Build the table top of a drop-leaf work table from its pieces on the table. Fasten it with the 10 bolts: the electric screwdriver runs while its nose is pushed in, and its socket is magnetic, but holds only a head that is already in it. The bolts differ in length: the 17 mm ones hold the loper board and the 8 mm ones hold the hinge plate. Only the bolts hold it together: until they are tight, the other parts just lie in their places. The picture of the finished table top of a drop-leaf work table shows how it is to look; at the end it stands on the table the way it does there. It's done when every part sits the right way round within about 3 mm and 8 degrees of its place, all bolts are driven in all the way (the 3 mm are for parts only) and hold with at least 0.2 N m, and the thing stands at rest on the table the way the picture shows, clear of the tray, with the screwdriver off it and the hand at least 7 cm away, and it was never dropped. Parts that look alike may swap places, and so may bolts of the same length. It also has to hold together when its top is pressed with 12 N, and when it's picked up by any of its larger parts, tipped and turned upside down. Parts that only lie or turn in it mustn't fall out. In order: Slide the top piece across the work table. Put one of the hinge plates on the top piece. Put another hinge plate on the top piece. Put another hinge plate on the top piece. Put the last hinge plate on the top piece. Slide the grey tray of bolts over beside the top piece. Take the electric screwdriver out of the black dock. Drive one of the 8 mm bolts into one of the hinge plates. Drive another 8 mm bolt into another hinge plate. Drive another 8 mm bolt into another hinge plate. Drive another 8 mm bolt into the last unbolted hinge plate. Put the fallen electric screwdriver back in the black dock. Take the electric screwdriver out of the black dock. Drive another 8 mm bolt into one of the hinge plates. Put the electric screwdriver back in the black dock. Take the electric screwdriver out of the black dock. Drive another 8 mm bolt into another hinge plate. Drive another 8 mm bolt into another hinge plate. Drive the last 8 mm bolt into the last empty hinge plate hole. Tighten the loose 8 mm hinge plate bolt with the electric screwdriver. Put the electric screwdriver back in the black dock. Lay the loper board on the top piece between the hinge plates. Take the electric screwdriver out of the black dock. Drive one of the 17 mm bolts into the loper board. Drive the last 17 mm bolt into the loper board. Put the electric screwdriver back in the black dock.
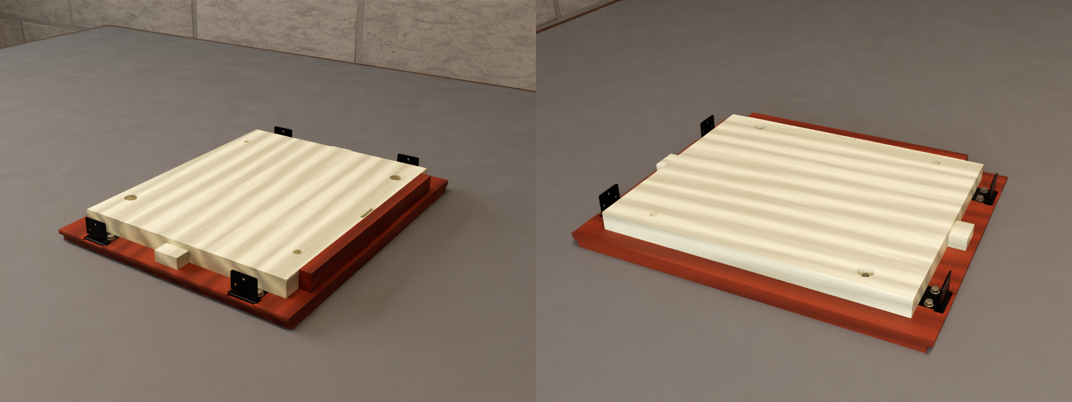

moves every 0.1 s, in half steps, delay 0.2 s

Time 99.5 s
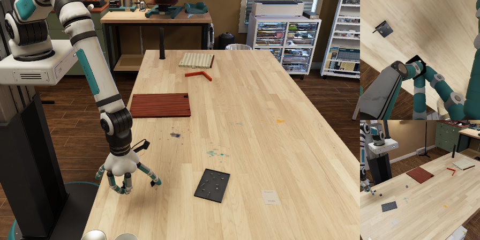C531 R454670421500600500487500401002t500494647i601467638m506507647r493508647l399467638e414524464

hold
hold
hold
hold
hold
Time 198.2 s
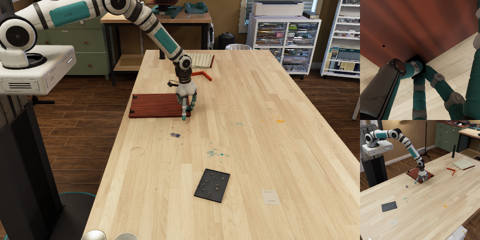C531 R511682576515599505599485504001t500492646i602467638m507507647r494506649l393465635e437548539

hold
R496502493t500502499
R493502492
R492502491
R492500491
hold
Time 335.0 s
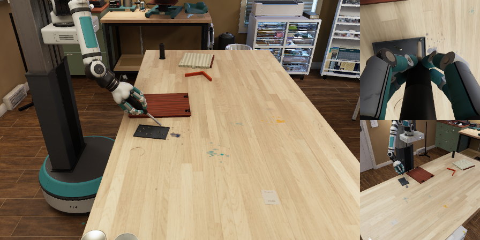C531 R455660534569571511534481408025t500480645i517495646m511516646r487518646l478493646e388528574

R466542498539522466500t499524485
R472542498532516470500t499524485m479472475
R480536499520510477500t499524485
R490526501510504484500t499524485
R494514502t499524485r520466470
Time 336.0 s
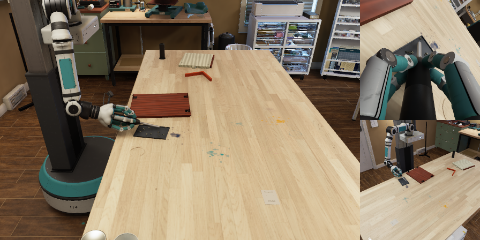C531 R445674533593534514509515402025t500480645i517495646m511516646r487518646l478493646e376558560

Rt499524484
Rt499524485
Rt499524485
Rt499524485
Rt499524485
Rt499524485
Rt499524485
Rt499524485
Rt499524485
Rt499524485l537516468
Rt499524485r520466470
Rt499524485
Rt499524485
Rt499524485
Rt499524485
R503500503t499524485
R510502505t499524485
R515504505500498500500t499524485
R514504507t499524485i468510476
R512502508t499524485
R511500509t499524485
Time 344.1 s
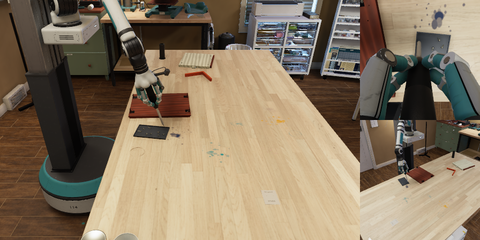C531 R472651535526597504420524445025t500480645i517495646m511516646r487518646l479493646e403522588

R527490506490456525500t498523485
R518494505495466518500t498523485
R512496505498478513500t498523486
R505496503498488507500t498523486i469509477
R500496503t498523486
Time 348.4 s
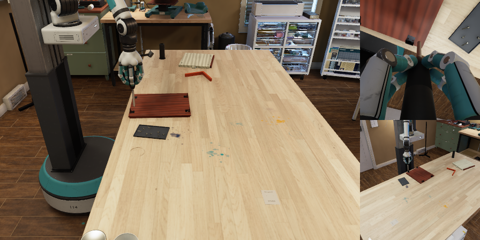C531 R442642569500600499450499414025t500480645i517494646m512516646r487518646l479493646e396499609

R493516504t498523486
R497508500t498523486
Rt498523486
Rt498523486r519465470
Rt498523486
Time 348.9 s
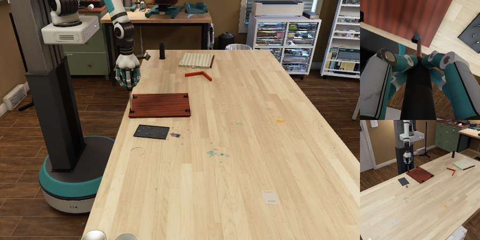C531 R439647571500600499450499414025t500480645i517494646m512516646r487518646l479493646e396499608

Rt498523486
Rt498523486i469510478
Rt498523486
Rt498523486
Rt498523485
Rt498523485
Rt498523485
Rt498523486
Rt498523486
Rt498523486i469510477
Rt498523485
Rt498523485
Rt498523486
Rt498523486
Rt498523486
Rt498523485
Rt498523485
Rt498523486
Rt498523486
R498500501t498523486
R500504500t498523486
R502506499t498523486
R500506500t498523486
R498506501t498523486
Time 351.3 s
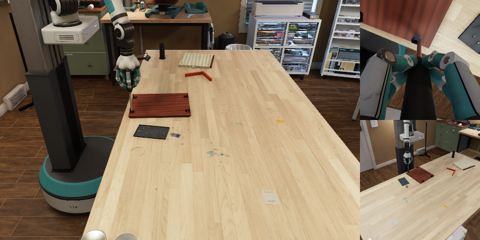C531 R440648571500600499450499414025t500480645i517494646m512516646r487518646l479493646e397500608

R497506503t498523486
R498506501t498523486
R498506501t498523486
R498504501t498523486
R497502500t498523486
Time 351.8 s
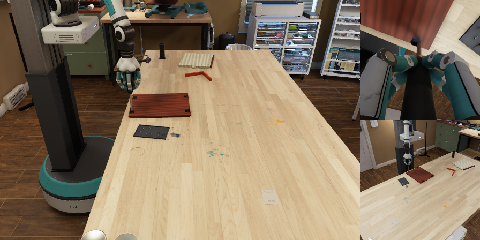C531 R440651571500600499450499414025t500480645i517494646m512516646r487518646l479493646e398502607

R497500500t498523486
R498500501t498523486
R498500501t498523486
R498500501t498523486
R498500501t498523486
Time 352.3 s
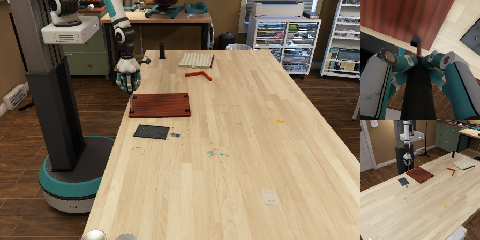C531 R440652571500600499450499414025t500480645i517494646m512516646r487518646l479493646e399502606

R498502501t498523486
R497502500t498523486
R498496501t498523486
R498496501t498523486
Rt498523486
Rt498523486
Rt498523486r519465469
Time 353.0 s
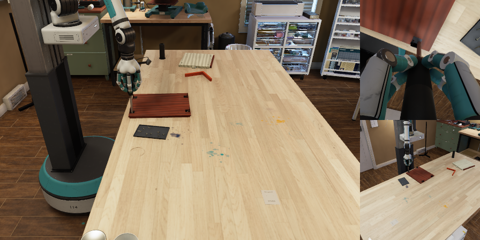C531 R440653571500600499450499414025t500480645i517494646m512516646r487518646l479493646e399503606

Rt498523486
Rt498523486
Rt498523486
Rt498523486
R497500500t498523486
R497504500t498519489i474508483m482478482r518471477l531513476
R497506503t499507497i489504495m493491495r507487494l513506493
R497508503t500499500i500500501m500500501r500500501l500500501
R497508503i501500500m500501500r499500500l499500500
Rt500500499r500500499
Rt500500499i500500499m500500499r500500499l500500499
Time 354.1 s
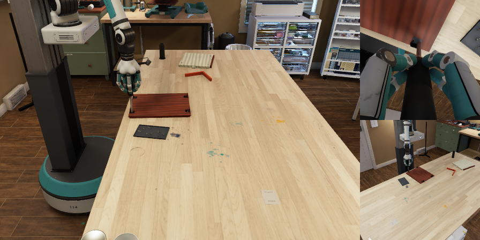C531 R440653571500600499450499414029t500478646i518494647m513517647r486520648l477492647e400503605

R497506500t500502499i494502497m497496498r504494497l505502498
Rt500512494i480506488m488483489r513481488l520507489
Rt500522488i468510478m481473478r520471478l532511479
Rt500525484i465512472m478470473r523468472l536512473
hold
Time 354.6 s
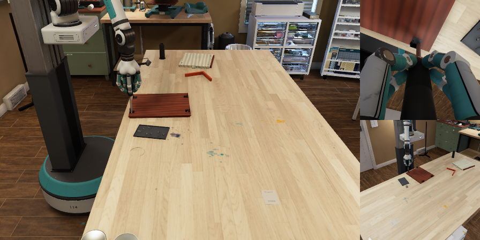C531 R440654571500600499450499414027t500479645i517494646m512516646r487519646l477492646e400504605

Rr522468473l535512474
R496506501
hold
R494506502
R496506501i466511473m479472474
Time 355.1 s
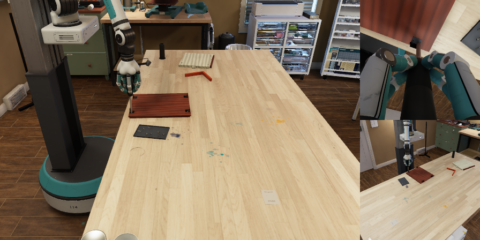C531 R440654571500600499450499414025t500480645i517494646m512515645r487519646l478492646e400504605

R498506501r521468473
R497506503
R495506504
R494506502
R493506501
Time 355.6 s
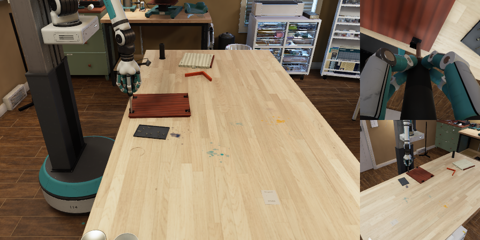C531 R440654571500600499450499414025t500480645i517494646m512515645r487519646l478492646e400504605

R494508500l535513474
R497508500
hold
R495510504
Ri465512472m479471473r522469472l535512474
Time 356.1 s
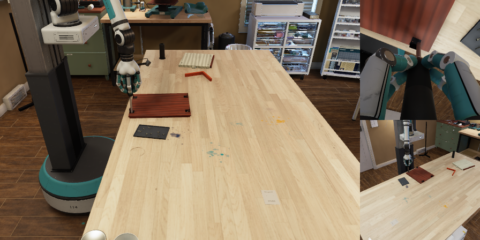C531 R440654571501600499450500414025t500480645i517494646m512515645r487519646l478492646e400504605

R494510502
hold
hold
hold
hold
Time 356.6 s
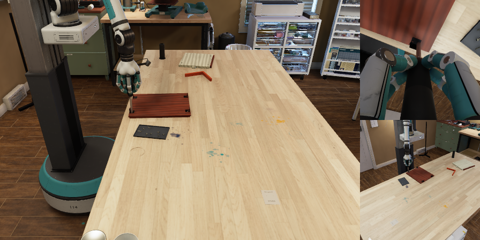C531 R440654571501600499450500414025t500480645i517494646m512515645r488519646l478492646e400504605

hold
Rm478472473
R496510501
R496512501
hold
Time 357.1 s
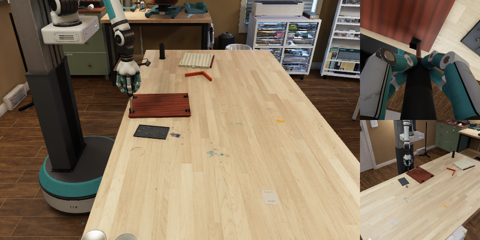C531 R440654571501600499450500414025t500480645i517494646m512515645r488519646l478492646e400504605

hold
hold
hold
Rr521468473
hold
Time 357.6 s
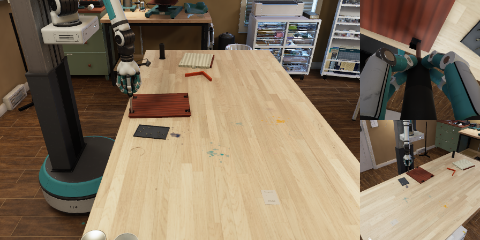C531 R440655571501600499450500414025t500480645i517494646m512515645r488519646l478492646e400504605

hold
R495510504
hold
hold
hold
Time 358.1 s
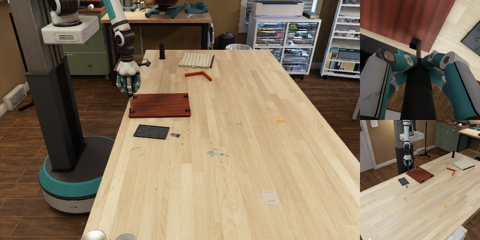C531 R440655571501600499450500414025t500480645i517494646m512515645r487519646l478492646e400504605

hold
hold
hold
R494510502
R494512502
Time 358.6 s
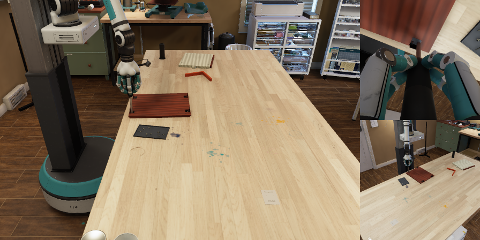C531 R440655571501600499450499414025t500480645i517494646m512515645r487519646l478492646e400504605

R496512501501502502500i467516471m474475473r516465473l536505474
Ri468520472m471478474r511464474l537499475
Ri468521472m471478474r511463474l538499475
Ri468521471r511463473l538499474
Ri469521471m471478474r511463473l538499474
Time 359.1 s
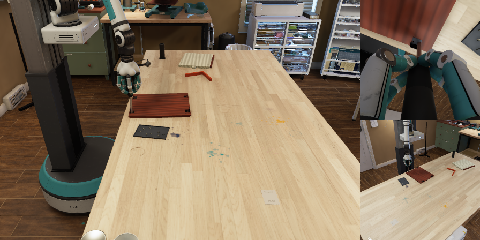C531 R440655571500600500450500414025t500480645i515489646m516511645r493521646l477497645e400504604

R497508503i469521472m471478474r511463473l539499474
R497500503i469521471l539499473
R497494503t500515492i478510485m482485486r512478486l525504486
Rt500503499i496501498m499496498r505496498l505503498
Rt500499500i501498500m503499500r503501500l501503500
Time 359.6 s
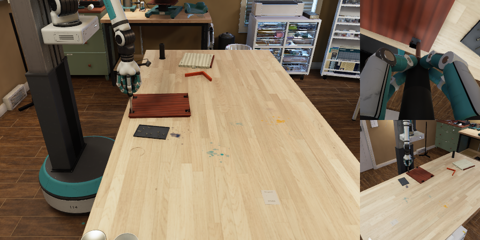C531 R440654571500600499449499414025t500480645i515493645m511514645r487519646l476492646e400504605

Ri501498500m503499500r503501500l501502500
Rt500500499r502500499l501501499
Rt500500499i500499499m501499499r501500499l500501499
Rt500496500i503499500m503502499r499502499l497500499
Rt500496500i504498500m503503499r499503499l497499499
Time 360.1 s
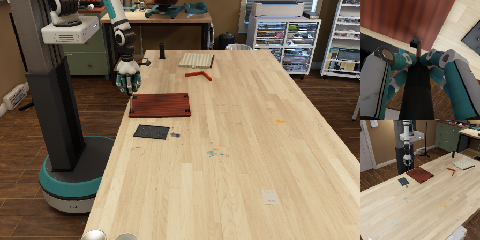C531 R440654571500600500449500414030t500478645i517490646m515515646r489523647l474494647e400504605

Ri503499500r499503499
Ri504500500m501504501r498501500l499499500
R496502501t500499500i506501500m500505501r497499500l501499500
R494502502t500498501m499505501r496499500l501498500
R494502502t500500502i499503501m497501501r498496501l502498501
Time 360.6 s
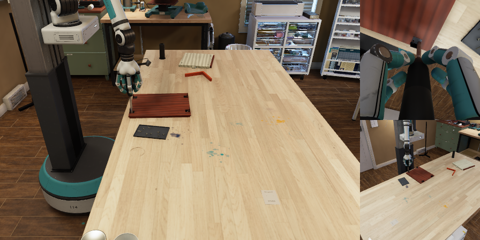C531 R440654571500600500449500414037t500474645i522489646m518518645r487525646l471493646e400504605

R494502502t500502502m497498501r501496501l504500501
Rt500504500m497497500r502496500
Rt500506500i495502500m497496500r503495500l505501500
Rt500506500i495502500m497496500r501499500l505502500
Rt500505500i495502500m497496500l501500500
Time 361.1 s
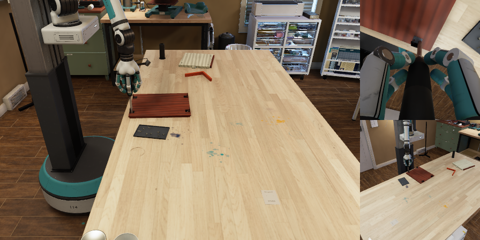C531 R439654571500600500449500414033t500475647i522492647m514519647r485521647l475492647e400504605

Rt500502499i499501499m499499499r502497499l502501499
Rt500510495i487504493m492489493r509486493l515505493
Rt500520488i474509482m484478482r518475482l529509482
Rt500529481i464512471m478469471r524467470l538512471
Rm478471473
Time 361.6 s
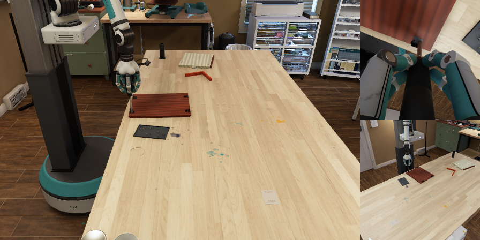C531 R439654571500600500449500414028t500479647i518494647m513517646r486519647l477493647e400504605

Rt500527482r522468471l536512472
R498500501
R511502501501500510500i466511472
R525502502500500521500
R537504502499500530500
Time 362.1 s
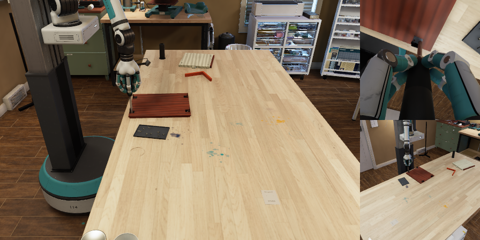C531 R439654571499600500449499414026t500480646i517494646m512516646r487519647l478493646e400504605

R541506501499500535500i466511473
R541508501498500537500
R538510501498500534500m478472473
R530510501498500525500
R520508501499500520500l537511472
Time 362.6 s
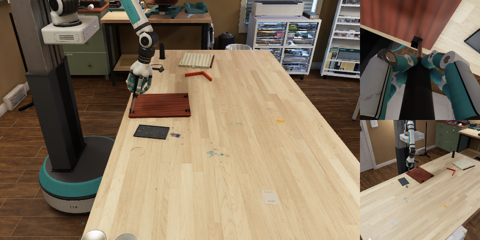C531 R449655572469595499452484414026t500480646i517494646m512516646r487519647l478493646e412514606

R511502501499500511500i467512473
R506494500
R503486500r522467471
R503480500
R501484502m477472473
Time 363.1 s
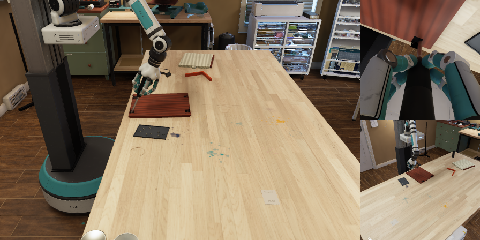C531 R453656571457590499454477414026t500480646i517494646m512516646r487519647l478493646e420524606

hold
hold
hold
Ri466511473
hold
Rl536512472
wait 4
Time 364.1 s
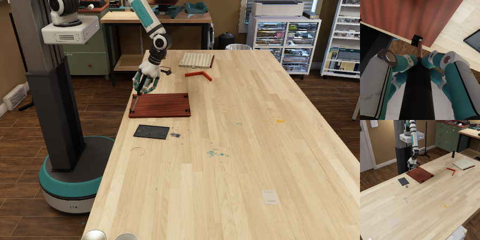C531 R453654572458591499454477414026t500480646i517494646m512516646r487519647l478493646e419523607

hold
Rm477472474
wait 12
Rl536513472
hold
hold
hold
hold
hold
hold
hold
Rm477473473
hold
hold
Rt499527482
Rt499527482
Rt499527482
Rt499527482
Rt499527482
Rt499527482
Rt499527482
Rt499527482r523467470
Rt499527482
Rt499527482
R502492499500498500500t499527482l537512471
R506476492502494499500t499527482i467510474m477473474
R513460481506486498500t499527482
R519450464515468492500t499527482
R526454454521452490500t499527482
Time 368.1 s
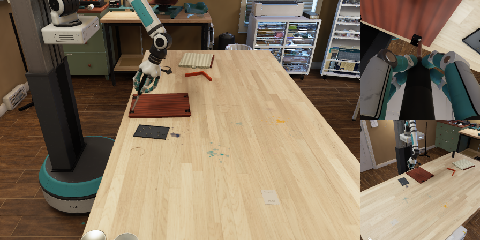C531 R454652571458591498456478413026t500480646i517494646m512516646r487519647l478493646e419522607

R527468452524442487500t499527482
R524484455524438487500t499527482
R523490453522438489500t499527482
R523492453519436489500t499527482
R523492456518436487500t499527482
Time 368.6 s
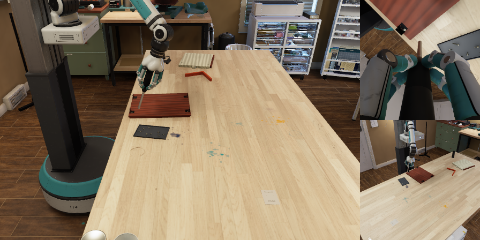C531 R461644560466594499491496400026t500480646i517494646m512516646r487519647l478493646e416520604

R521490458518436487500t499527482
R520492459515434487500t499527482
R521492458512434487500t499527482
R520492456512434487500t499527482
R522494455511434488500t499527482
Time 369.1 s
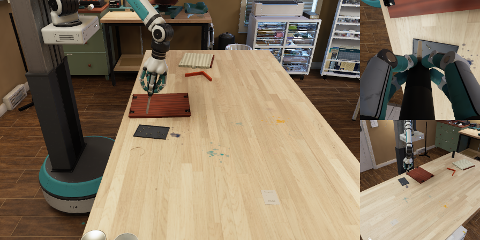C531 R468642547478598499555512417026t500480646i517494646m512516646r487519647l478493646e414524598

R520496456509434486500t499527482
R520494456507432486500t499527482
R523496456504432486500t499527482
R524500455504436486500t499527482
R524508455502440487500t499527482
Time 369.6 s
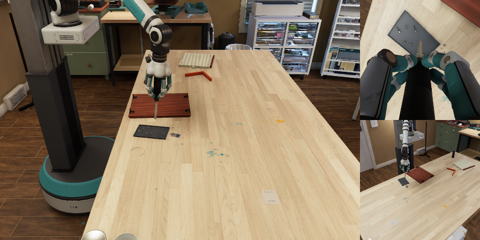C531 R475642534491600500594509467026t500480646i517494646m512516646r487519647l478493646e413529593

R524516458499450490500t499527482
R518526471499474496500t499527482l537513471
R511530488t499527482
R504522499499500498500t499527482
R498510501t499527482
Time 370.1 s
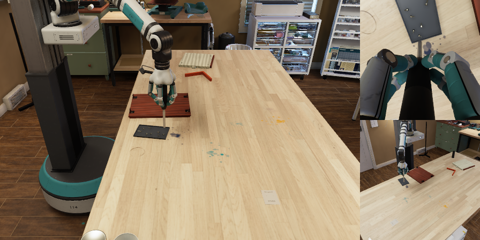C531 R482646523500600500599500514026t500480646i517494646m512516646r487519647l478493646e414541587

R498500501t499527482i467511475
Rt499527482
Rt499527482
Rt499527482
R497496503t499527482m476474474
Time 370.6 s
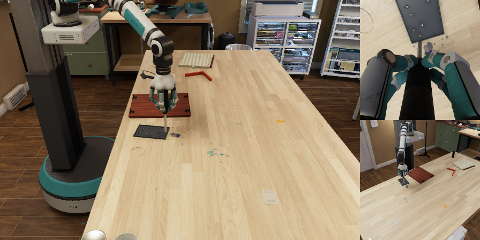C531 R483650522500600500599500514026t500480646i517494646m512516646r487519647l478493646e415544586

Rt499527482
Rt499527482
Rt499527482
Rt499527482l537513470
Rt499527482i468510475
Rt499527482
Rt499527482
Rt499527482
Rt499527482
Rt499527482
Rt499527482
Rt499526482
Rt499526482
Rt499526482
Rt499526482
Rt499526482
Rt499526482
Rt499526483
Rt499526483m477473474
Rt499526483
Rt499526483
Rt499526483
Rt499526483
Rt499526483
Rt499526483l538513470
Rt499526483
Rt499526483
Rt499526483
Rt499526483
Rt499526483
Rt499526483i468510476
Rt499526483
Rt499526483
Rt499526483
Rt499526483
Rt499526483
Rt499526483
Rt499526483
Rt499526483m477474475
Rt499526483
Rt499526483
Rt499526483
Rt499526483l538513469
Rt499526483
Rt499526483
Rt499526483
R495498504t499526483
R488504508t499526483r523467469
R482510510t499526483
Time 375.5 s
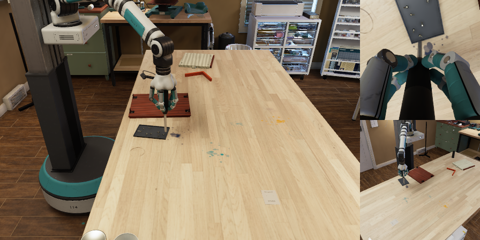C531 R482651522500600500599500514026t500480646i517494646m512516646r487519647l478493646e415544586

R485512508t499526483
R491512505t499526483
R495508504t498526483
R497504503t498526483
R497502503t498526483
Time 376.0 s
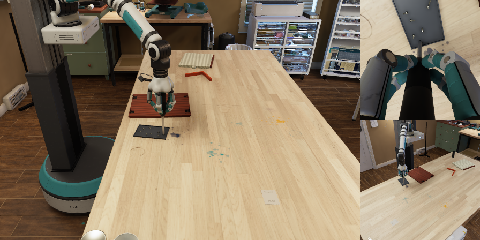C531 R480654524500600499599500514026t500480646i517494646m512516646r487519647l478493646e414543586

R497500503t498526483
R497500503t498526483
R498500504t498526483i469510476
R499500511t498526483
R499500520t498526483
R498500523t498526483
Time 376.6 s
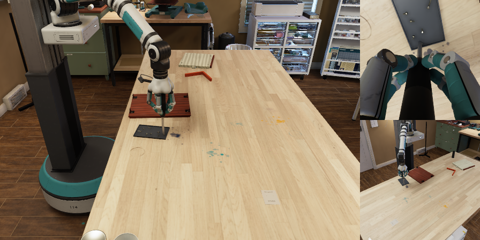C531 R480655524500600499599500514026t500480646i517494646m512516646r487519647l478493646e415543586

R500500521t498526483
R500500521t498526483
R500500521500502500500t498526483
R500500521500510500500t498526483
R500500521503520500500t498526483l537514470
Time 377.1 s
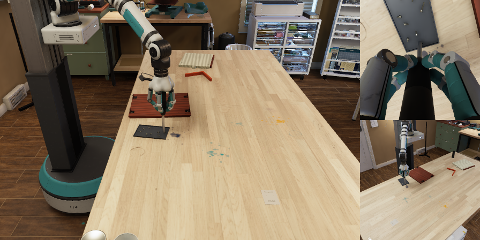C531 R480655528500600499599500514026t500480646i517494646m512516646r487519647l478493646e415540588

R500500521503532500500t498526483
R500500521500542500500t498526483l538514469
R500500521500544500500t498526483i469510477
R500500521502542499500t498526483
R498498523502536499500t498526483
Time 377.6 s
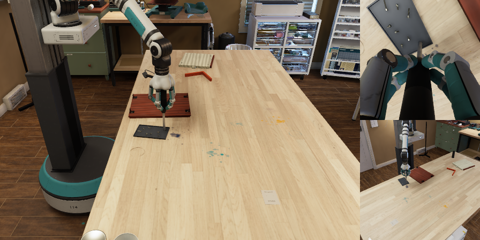C531 R480655533500600499600500495026t500480646i517494646m512516646r487519647l478493646e416537590

R499498520500528500500t498526483
R502500517t498526483
R503500513t498526483l538513469
R502500509503490500500t498526483
R500500503503478500500t498526483
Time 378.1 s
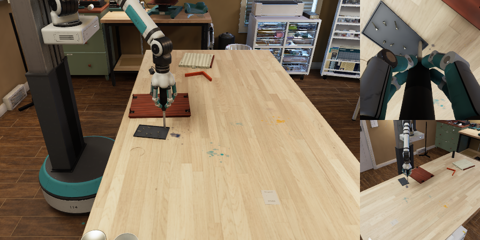C531 R481655538500600498593499464026t500480646i517494646m512516646r487519647l478493646e416534593

R500500500502472499500t498526483l537513471
R498498501502472499500t498526483i469509477l537514471
Rt498526483l537514470
R498496501t498526483
R498494501500498500500t498526483
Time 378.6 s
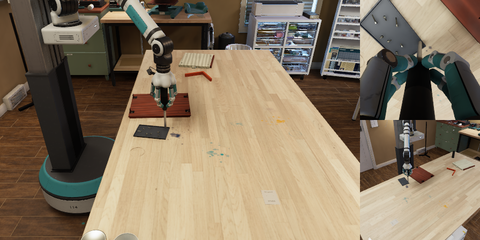C531 R482655539500600499598500481026t500480646i517494646m511516646r486519647l478493646e416534593

Rt498526483
R500492503t498526483l538514469
Rt498526483
R498490501t498526483
Rt498526483
